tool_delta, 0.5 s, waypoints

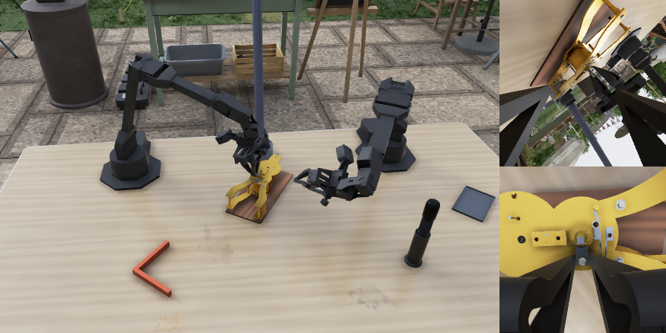R 16 832 1075, 12 99 -6, -43 0 -90, 15. L 164 780 953, -67 44 60, -70 -65 -29, 66. Camera 918, 0 60 80, 100 0 0

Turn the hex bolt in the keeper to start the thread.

R502500484500500500500 L470492478523511551499
